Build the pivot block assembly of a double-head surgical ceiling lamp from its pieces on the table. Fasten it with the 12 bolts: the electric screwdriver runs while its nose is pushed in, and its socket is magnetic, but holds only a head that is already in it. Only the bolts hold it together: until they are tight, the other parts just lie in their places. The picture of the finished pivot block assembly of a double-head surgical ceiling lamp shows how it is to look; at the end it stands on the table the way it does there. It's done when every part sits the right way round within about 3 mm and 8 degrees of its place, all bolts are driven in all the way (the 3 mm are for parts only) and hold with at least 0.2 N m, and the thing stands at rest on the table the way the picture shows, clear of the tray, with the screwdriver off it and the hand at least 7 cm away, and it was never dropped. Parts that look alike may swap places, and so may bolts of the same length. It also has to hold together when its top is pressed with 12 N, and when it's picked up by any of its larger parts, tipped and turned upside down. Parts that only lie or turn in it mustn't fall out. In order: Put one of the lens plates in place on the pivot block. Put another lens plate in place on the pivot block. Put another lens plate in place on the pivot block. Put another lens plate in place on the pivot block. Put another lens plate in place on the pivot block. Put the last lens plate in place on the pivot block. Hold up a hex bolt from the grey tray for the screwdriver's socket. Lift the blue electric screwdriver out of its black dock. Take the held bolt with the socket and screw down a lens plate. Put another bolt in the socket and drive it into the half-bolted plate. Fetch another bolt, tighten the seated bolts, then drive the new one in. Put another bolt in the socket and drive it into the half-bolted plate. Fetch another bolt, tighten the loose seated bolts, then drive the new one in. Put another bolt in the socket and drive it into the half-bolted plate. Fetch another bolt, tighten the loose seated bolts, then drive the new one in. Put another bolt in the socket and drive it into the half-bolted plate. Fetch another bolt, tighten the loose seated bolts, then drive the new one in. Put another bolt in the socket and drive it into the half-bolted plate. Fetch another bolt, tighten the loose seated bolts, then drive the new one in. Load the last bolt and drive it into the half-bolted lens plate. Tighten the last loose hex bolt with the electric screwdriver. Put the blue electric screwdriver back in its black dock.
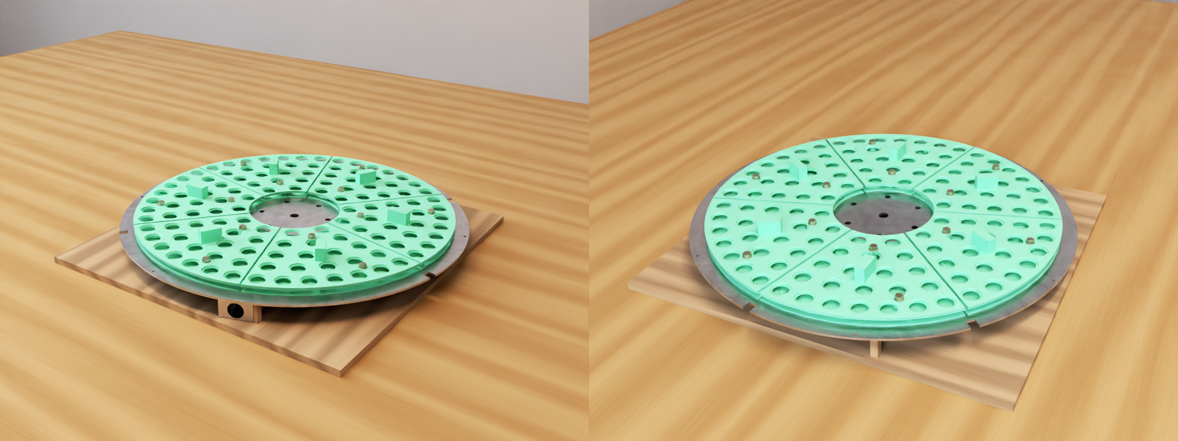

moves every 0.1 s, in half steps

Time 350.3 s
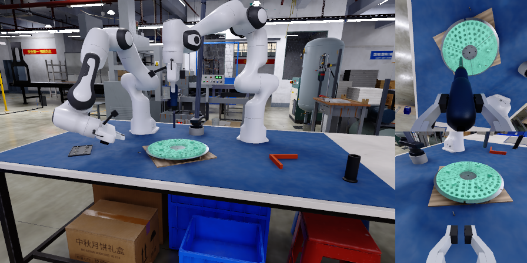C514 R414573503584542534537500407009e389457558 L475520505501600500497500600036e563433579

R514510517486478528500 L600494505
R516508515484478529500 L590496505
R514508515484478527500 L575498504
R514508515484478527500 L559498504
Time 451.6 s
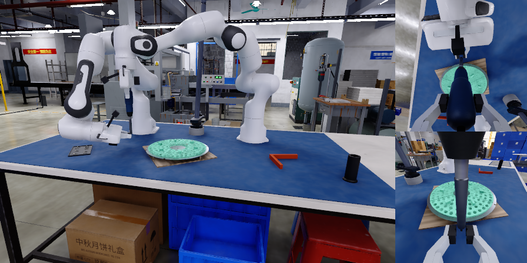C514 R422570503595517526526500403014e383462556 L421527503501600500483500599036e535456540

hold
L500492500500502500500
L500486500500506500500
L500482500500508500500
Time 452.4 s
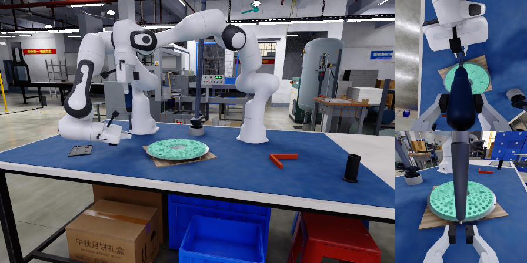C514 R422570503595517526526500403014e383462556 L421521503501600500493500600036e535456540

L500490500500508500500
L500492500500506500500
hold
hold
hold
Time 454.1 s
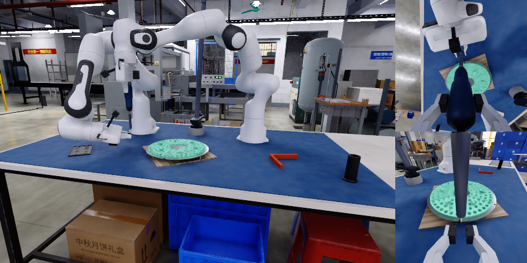C514 R422570503595517526526500403014e383462556 L421520503501600500497500600036e535456540

hold
hold
hold
hold
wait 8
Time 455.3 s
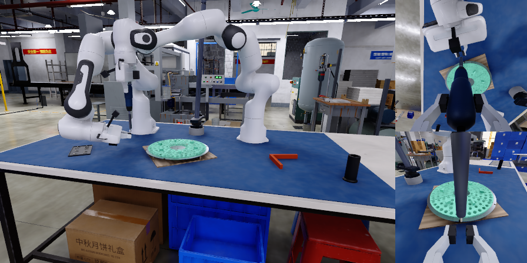C514 R422570503595517526526500403014e383462556 L421520503501600500497500600036e535456540

hold
hold
hold
hold
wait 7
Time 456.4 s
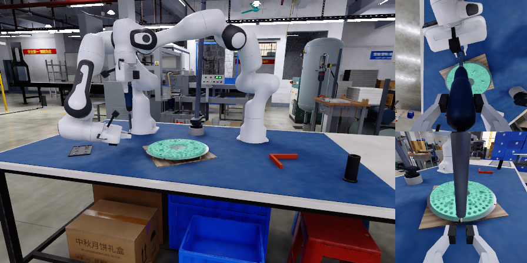C514 R422570503595517526526500403014e383462556 L421520503501600500497500600036e535456540

hold
hold
hold
hold
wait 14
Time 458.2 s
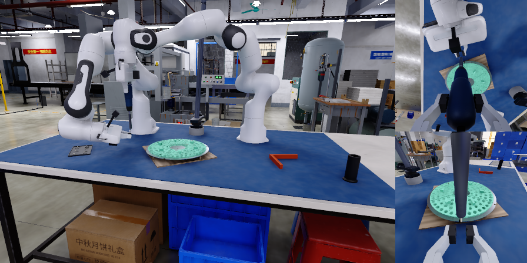C514 R422570503595517526526500403014e383462556 L421520503501600500497500600036e535456540

hold
hold
hold
hold
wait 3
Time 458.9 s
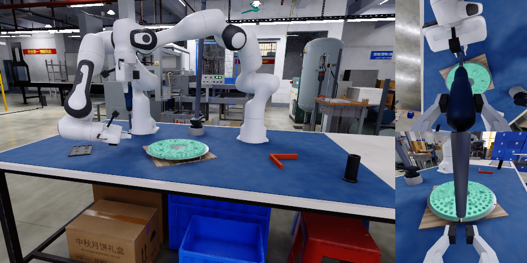C514 R422570503595517526526500403014e383462556 L421520503501600500497500600036e535456540

hold
hold
hold
hold
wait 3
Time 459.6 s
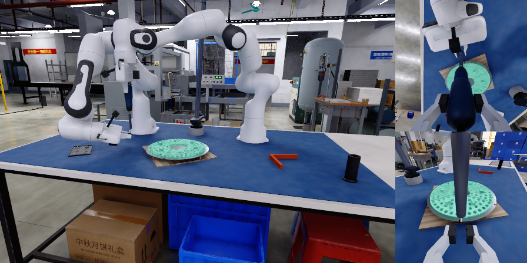C514 R422570503595517526526500403014e383462556 L421520503501600500497500600036e535456540

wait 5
R500500500500500500496 L502498500
R491502496499500502500 L515496503
R476504494498500507500 L534496506
R454506490496500515500 L562498510
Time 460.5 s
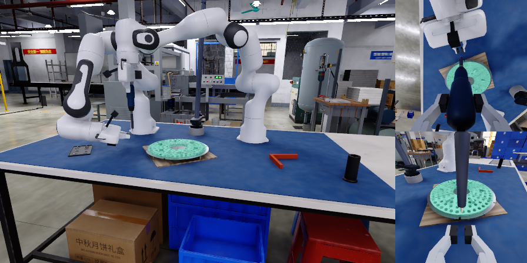C514 R420570503595519525526500403010e382462556 L425520504501600500497500600036e538453541

R436508491493500522500 L588504514
R426510501491500529500 L602512514
R425512514492500533500 L607518515
R429510521490500535500 L606520513
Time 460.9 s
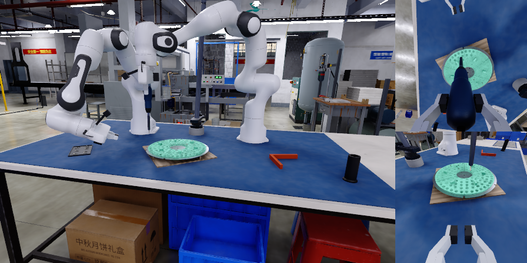C514 R405573503589539524526500403010e383458560 L445523507500600500497500600036e553440551

R430512525490500535500 L606518513
R428512526490500535500 L604520514500500498500
R428512526491500537500 L603522516
R428510526491500537500 L603520516
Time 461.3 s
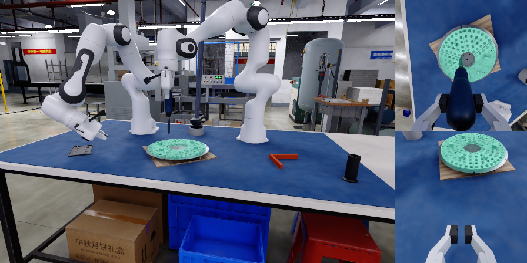C514 R389575509576562520525500403010e385451567 L468528509500600500497500600036e564433566

R428510526490500535500 L603518516
R426510524490500535500 L602518514
R428510524491500537500 L600520515
R428510526491500537500 L590518515
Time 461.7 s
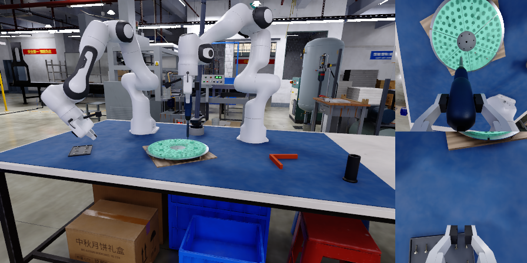C514 R375577514560578515525500403010e387446573 L487532512500600500497500600036e573431583

R428512526491500537500 L577516512
R428512526491500537500 L556520509
R428510526491498537500 L536528506
R430512523491500537500 L519528504
